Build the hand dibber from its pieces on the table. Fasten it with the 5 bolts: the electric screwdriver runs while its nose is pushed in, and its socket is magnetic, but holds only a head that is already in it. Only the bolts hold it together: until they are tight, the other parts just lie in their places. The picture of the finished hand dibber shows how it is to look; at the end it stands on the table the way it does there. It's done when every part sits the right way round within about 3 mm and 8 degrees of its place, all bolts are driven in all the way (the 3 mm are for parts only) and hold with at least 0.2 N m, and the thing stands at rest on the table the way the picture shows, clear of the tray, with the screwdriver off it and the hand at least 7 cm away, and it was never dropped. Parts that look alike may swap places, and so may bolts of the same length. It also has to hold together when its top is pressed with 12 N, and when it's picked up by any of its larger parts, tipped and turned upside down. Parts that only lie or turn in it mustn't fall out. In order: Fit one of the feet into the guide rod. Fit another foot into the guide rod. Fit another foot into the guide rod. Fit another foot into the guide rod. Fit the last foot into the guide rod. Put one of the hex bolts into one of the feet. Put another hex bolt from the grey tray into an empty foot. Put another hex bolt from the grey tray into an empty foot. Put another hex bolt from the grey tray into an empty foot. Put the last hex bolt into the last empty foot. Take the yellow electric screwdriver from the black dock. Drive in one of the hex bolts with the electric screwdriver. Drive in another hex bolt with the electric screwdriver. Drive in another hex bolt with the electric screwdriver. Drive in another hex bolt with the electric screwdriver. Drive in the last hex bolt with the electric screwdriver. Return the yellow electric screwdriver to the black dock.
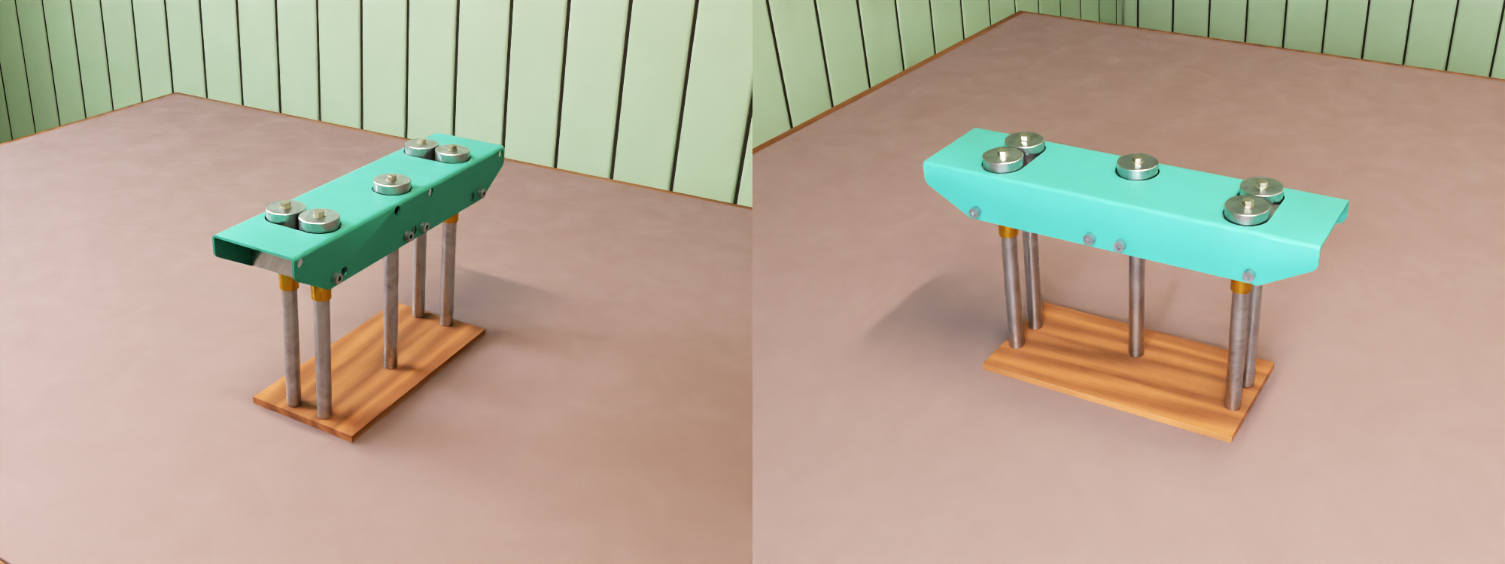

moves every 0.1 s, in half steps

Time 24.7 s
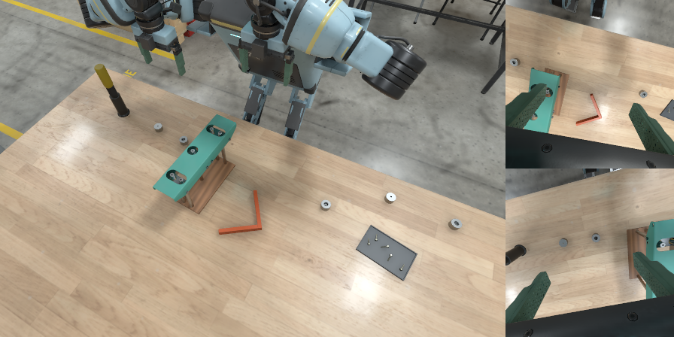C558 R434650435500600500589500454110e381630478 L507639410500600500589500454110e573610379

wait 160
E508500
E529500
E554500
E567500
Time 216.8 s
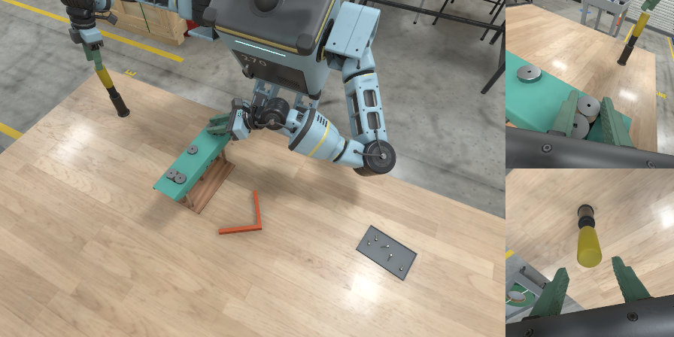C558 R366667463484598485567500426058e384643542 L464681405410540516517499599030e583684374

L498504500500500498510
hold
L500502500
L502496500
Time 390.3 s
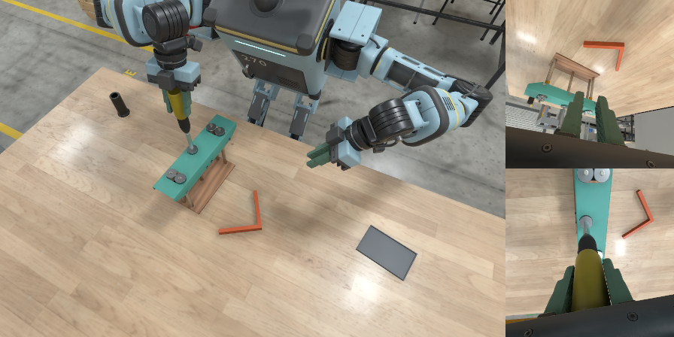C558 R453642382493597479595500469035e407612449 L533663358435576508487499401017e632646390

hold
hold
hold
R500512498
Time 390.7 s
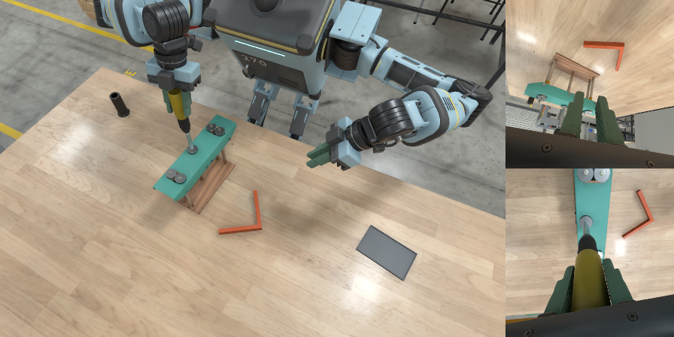C558 R453642382493597479595500469035e407612449 L533663358435576508487499401017e632646390

hold
hold
R500510500
hold
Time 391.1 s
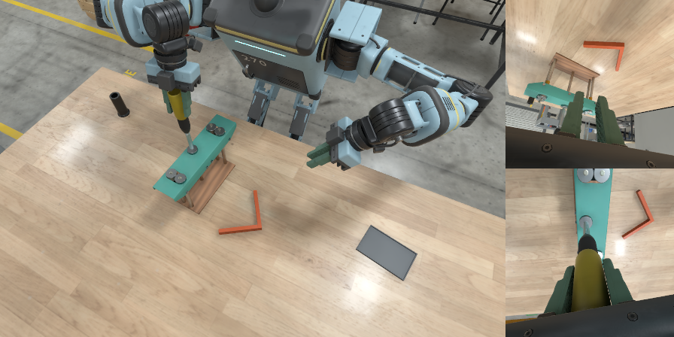C558 R453643382493597478595500469035e407613449 L533663358435576508487499401017e632646390

hold
R500510498
hold
R502510498
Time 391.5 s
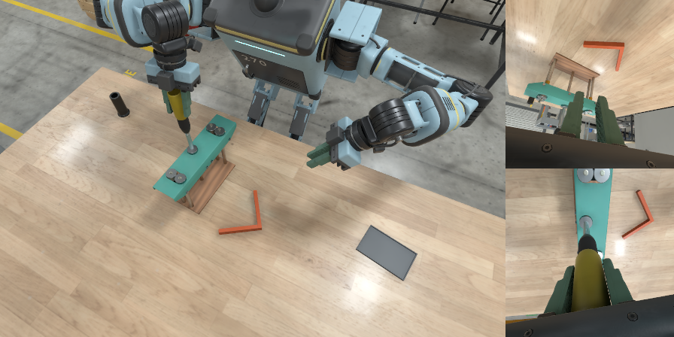C558 R452643382494597479595500469035e407613449 L533663358435576508487499401017e632646390

hold
hold
R500510498
hold
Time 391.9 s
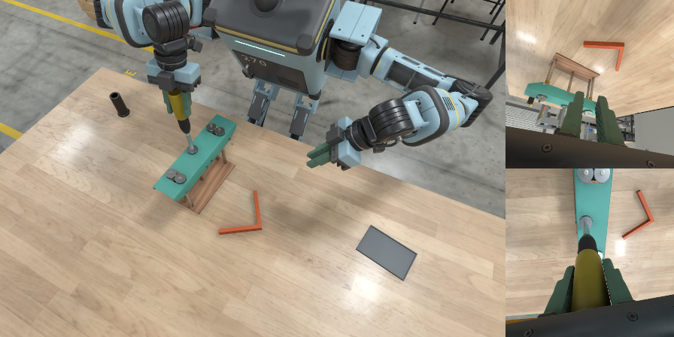C558 R453643382493597479595500469035e407613449 L533663358435576508487499401017e632646390

hold
R502512500
hold
R500510498
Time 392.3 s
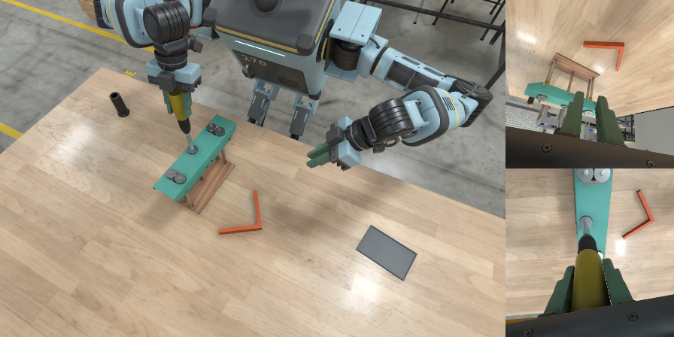C558 R453643382493597479595500469035e407613449 L533663358435576508487499401017e632646390

hold
R500510498
hold
hold
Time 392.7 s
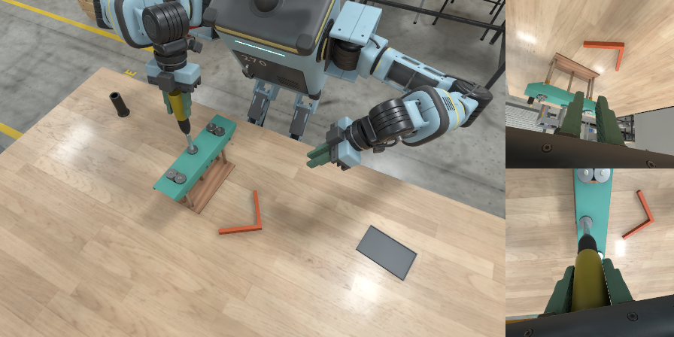C558 R453643382493597479595500469035e407613449 L533663358435576508487499401017e632646390

hold
R502510498
hold
hold
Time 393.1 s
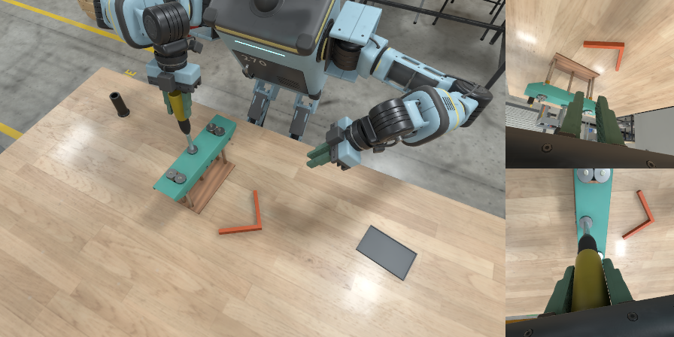C558 R453644382493598479595500469035e407613449 L533663358435576508487499401017e632646390

hold
hold
R500510498
hold
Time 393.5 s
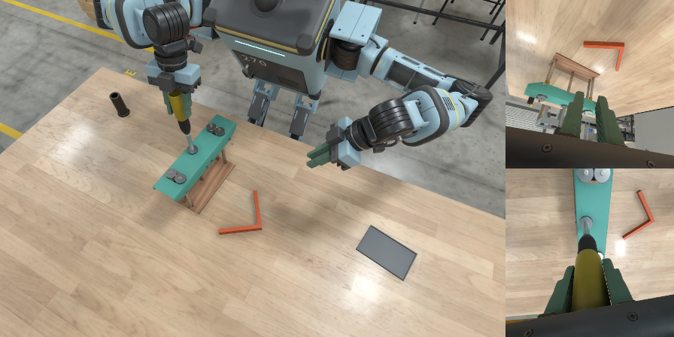C558 R453644382493598479595500469035e407613449 L533663358435576508487499401017e632646390

R500510500
hold
R500510500
hold
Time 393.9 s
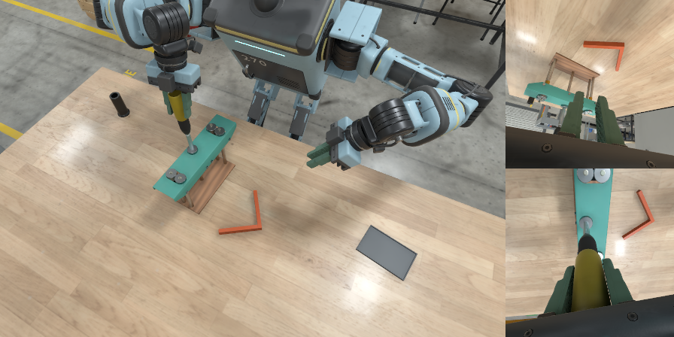C558 R453644382493597479595500469035e407613449 L533663358435576508487499401017e632646390

hold
R502510498
hold
hold
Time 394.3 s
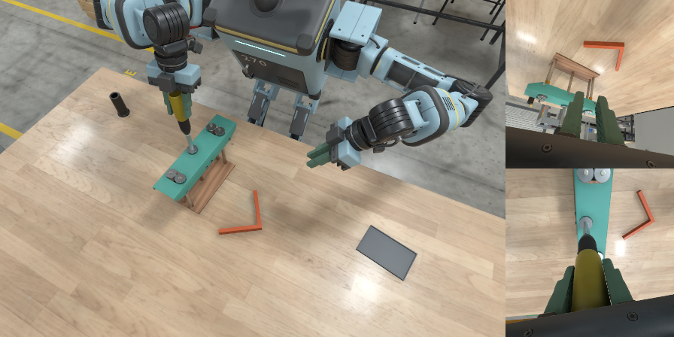C558 R453644382493597479595500469035e407613449 L533663358435576508487499401017e632646390

hold
R500510500
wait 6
R502508498
R502500498
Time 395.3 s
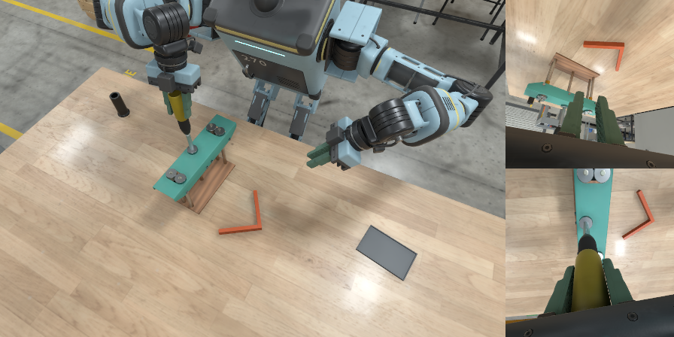C558 R453644382493597479595500469035e407613449 L533663358435576508487499401017e632646390

R504486499
R514468510
R529454523e515468505
R548462542
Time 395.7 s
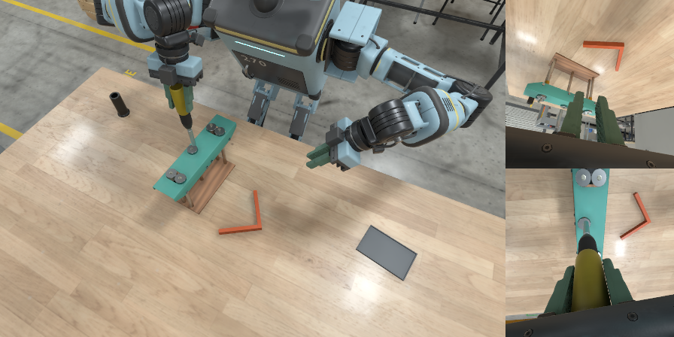C558 R455638384494598479595500469035e409610449 L533663358435576508487499401017e632646390

R564482557
R568498559
R561504554
R544510539
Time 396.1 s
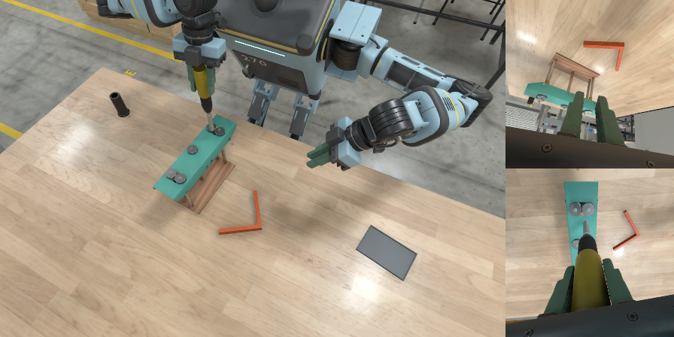C558 R469637396493598479595500469035e411606449 L533663358435576508487499401017e632646390

R526514520
R512510508
hold
hold
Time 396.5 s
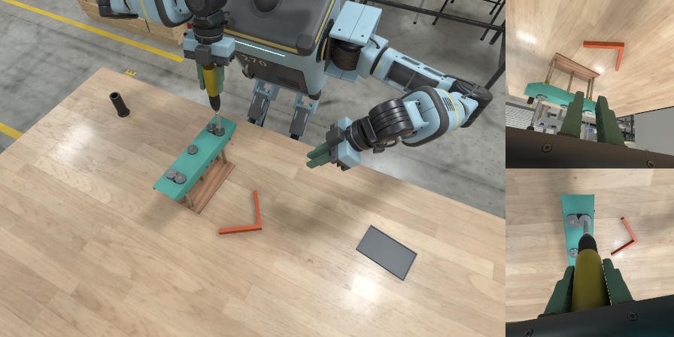C558 R472639399494598479595500469035e412606449 L533663358435576508487499401017e632646390

hold
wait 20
R500500500
R498504498
R498506498
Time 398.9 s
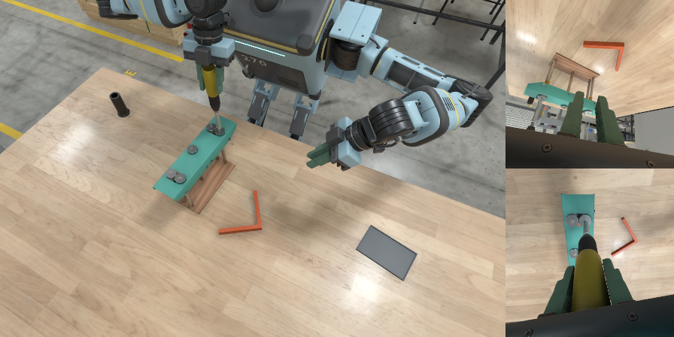C558 R472640398494598479595500469035e412606449 L533663358435576508487499401017e632646390

R500506500e498498502
R500508502
R500508500
R500510500
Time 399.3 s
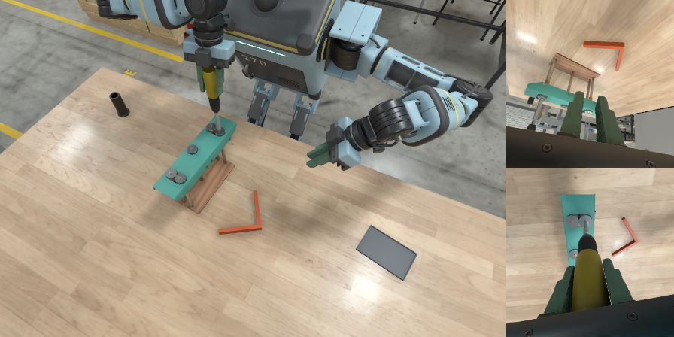C558 R472641399493598479595500469035e411606449 L533663358435576508487499401017e632646390

R500514500
R500514498
R500514498
hold
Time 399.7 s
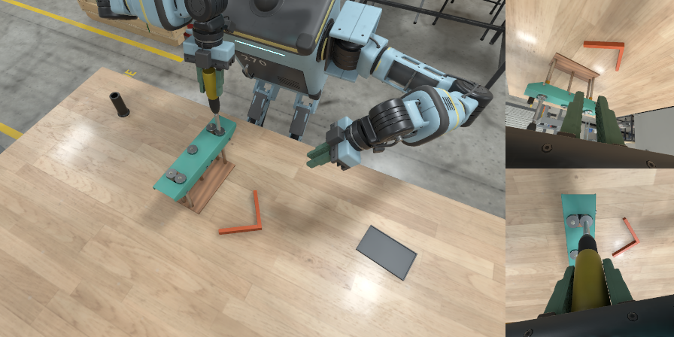C558 R472642399493598479595500469035e411607449 L533663358435576508487499401017e632646390

R502514498
hold
R498516498
hold
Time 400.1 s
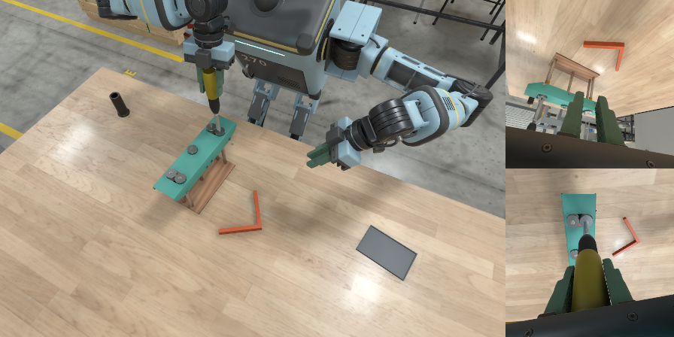C558 R472642399493597479595500469035e411607449 L533663358435576508487499401017e632646390

R500498498500500500500
R501498496
R499502496498500500500
hold
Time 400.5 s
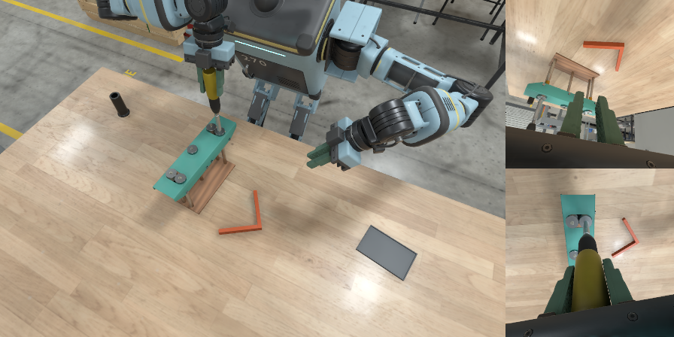C558 R472642399494598479595500469035e411607449 L533663358435576508487499401017e632646390

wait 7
R500500500
R500502500500500500500
R500506500
R500508500
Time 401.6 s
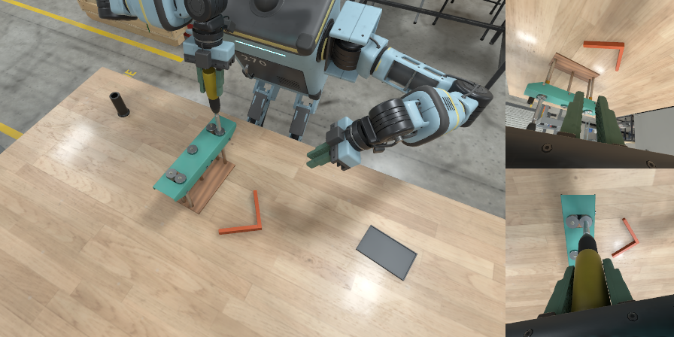C558 R472642399494598479595500469035e411607449 L533663358435576508487499401017e632646390

R500508500
R502510500
R502510500
R502510500
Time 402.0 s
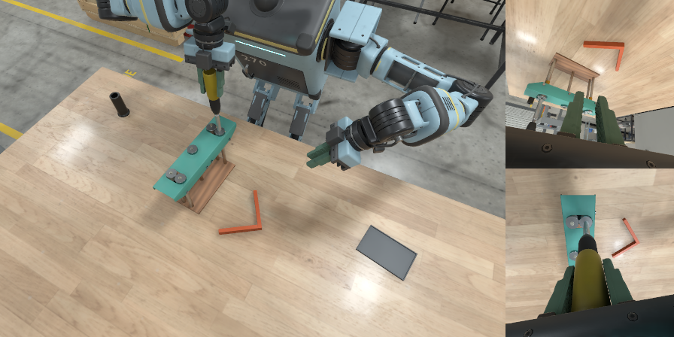C558 R472642399493598479595500469035e411607448 L533663358435576508487499401017e632646390

R500510498
hold
R500508500
R500508500
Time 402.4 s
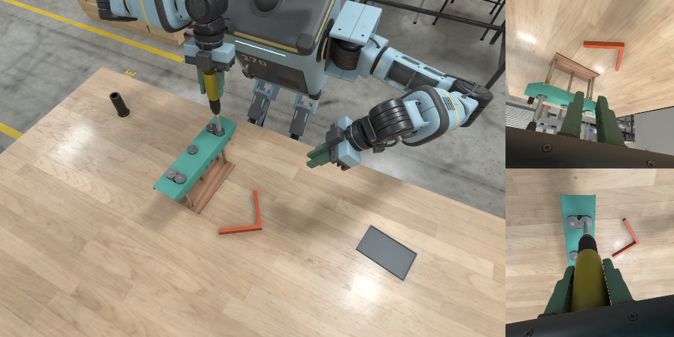C558 R472643399493598479595500469035e411608448 L533663358435576508487499401017e632646390

hold
hold
R500510500
R500510498
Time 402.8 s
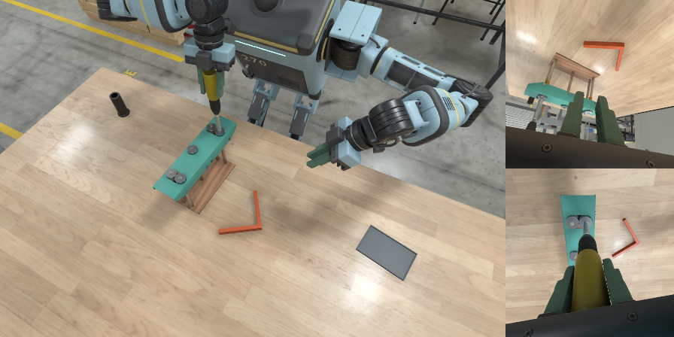C558 R472643399493598479595500469035e411608448 L533663358435576508487499401017e632646390

hold
hold
R500510500
hold
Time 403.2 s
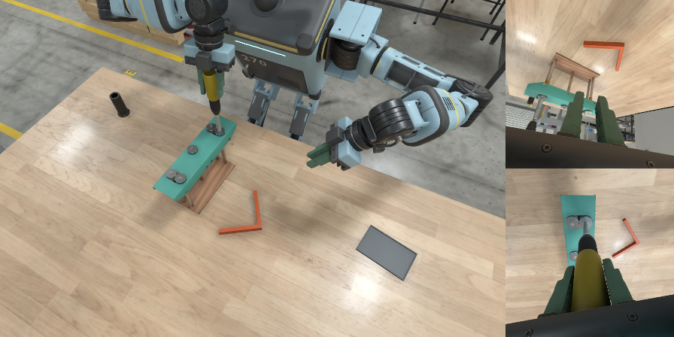C558 R472643399493598479595500469035e411608448 L533663358435576508487499401017e632646390

hold
hold
hold
hold
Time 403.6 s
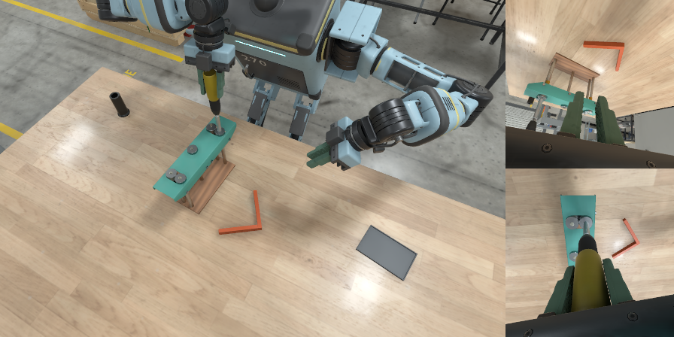C558 R472643399493598479595500469035e411608448 L533663358435576508487499401017e632646390

hold
hold
hold
hold
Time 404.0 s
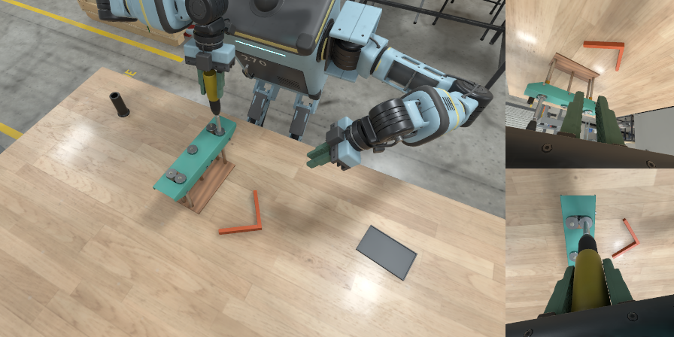C558 R472643399493598479595500469035e411608448 L533663358435576508487499401017e632646390

hold
R500508500
hold
hold
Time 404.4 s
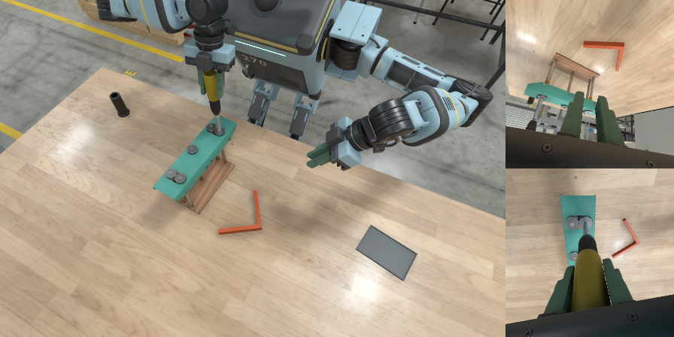C558 R472643399493598479595500469035e411608448 L533663358435576508487499401017e632646390

R498510500
hold
hold
R500508498
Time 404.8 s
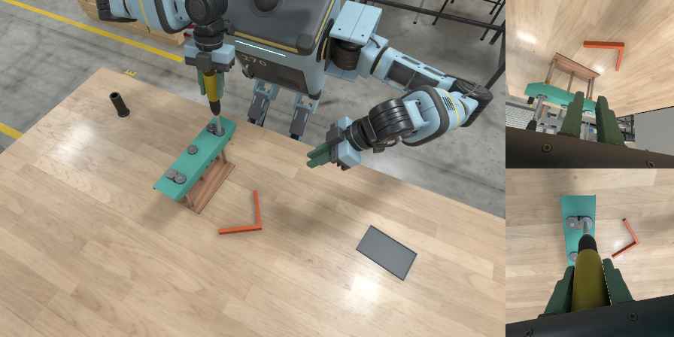C558 R472644399494597479595499469035e410608449 L533663358435576508487499401017e632646390

hold
hold
hold
hold
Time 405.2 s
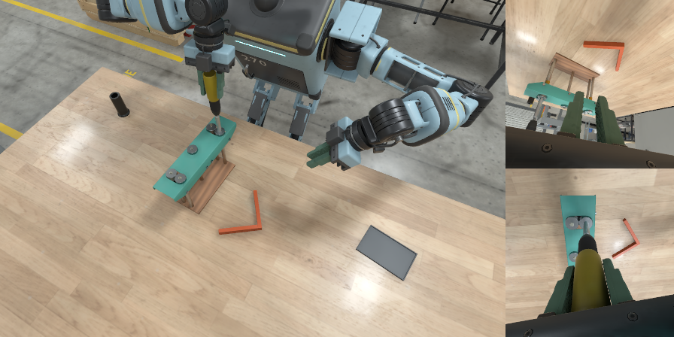C558 R472644399494598479595500469035e411608448 L533663358435576508487499401017e632646390

hold
hold
hold
R500510500
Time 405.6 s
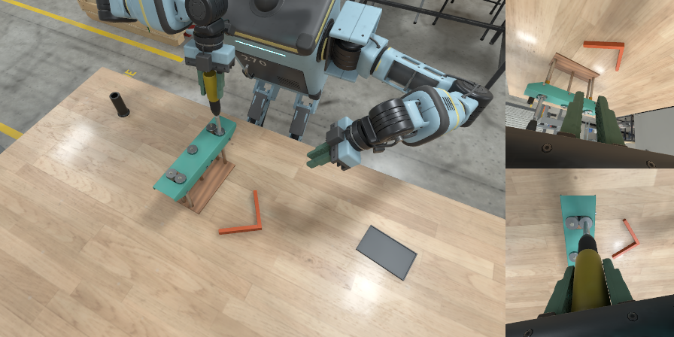C558 R472644399494598479595500470035e411608448 L533663358435576508487499401017e632646390

hold
hold
hold
R498510500
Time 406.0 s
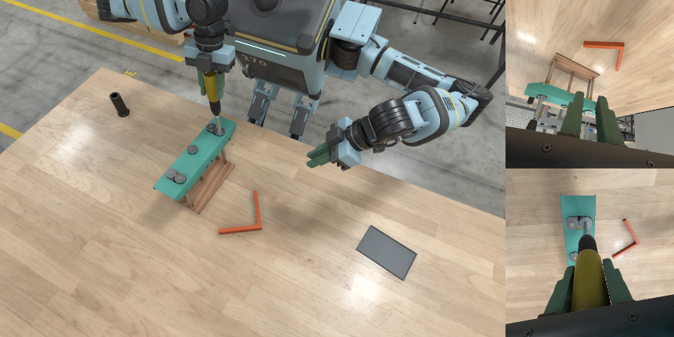C558 R472644399493598479595500469035e411608448 L533663358435576508487499401017e632646390

hold
R500510500
hold
hold
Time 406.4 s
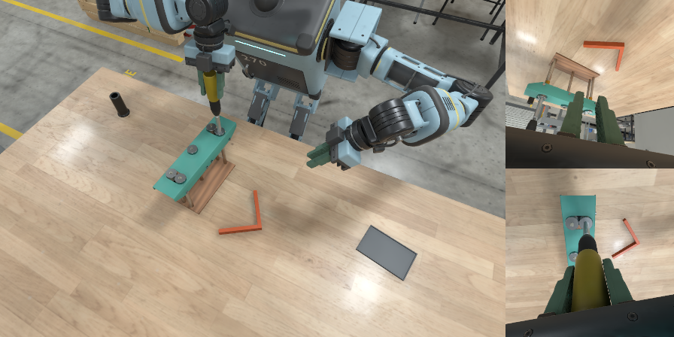C558 R472644399493597479595500469035e411608448 L533663358435576508487499401017e632646390

hold
hold
hold
hold
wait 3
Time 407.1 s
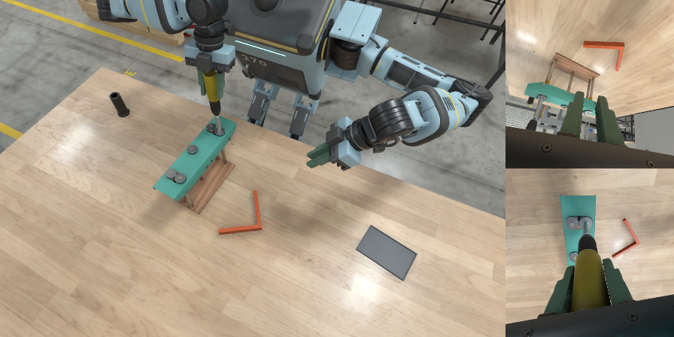C558 R472644399493597479595500469035e411608448 L533663358435576508487499401017e632646390

R500502500
R500494498
R498476500
R496460503
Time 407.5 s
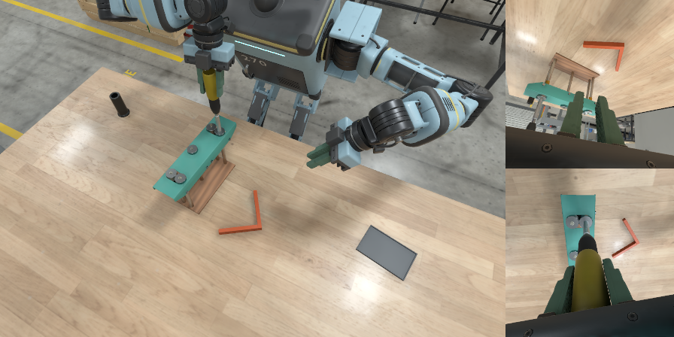C558 R472641399494598479595500469035e411608448 L533663358435576508487499401017e632646390

R480458514
R462480525
R464500525
R480510514
